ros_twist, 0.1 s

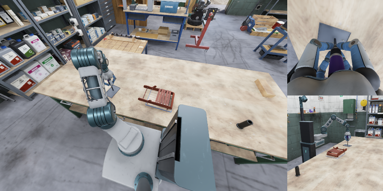R 423 -429 110, 1 -1 -100, -65 -76 0, 20, tips 0 -19 155, 19 0 155, 0 20 155, -19 0 154. Base. Head -75 54. Camera -41 92 776, 15 -57 -81, -97 -26 0

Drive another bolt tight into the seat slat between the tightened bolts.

twist: {linear: {x: -0.026, y: -0.008, z: -0.001}, angular: {x: 0.00, y: 0.00, z: -0.76}}
gripper: {position: 0.005}
thumb: {thumb_x: 0.000, thumb_y: -0.010, thumb_z: 0.000}
index: {index_x: 0.000, index_y: 0.000, index_z: 0.000}
middle: {middle_x: 0.000, middle_y: 0.000, middle_z: 0.000}
ring: {ring_x: 0.000, ring_y: 0.000, ring_z: 0.000}
cmd_vel: {linear: {x: 0.000, y: 0.000}, angular: {z: 0.00}}
head: {pan: 0.00, tilt: 0.00}
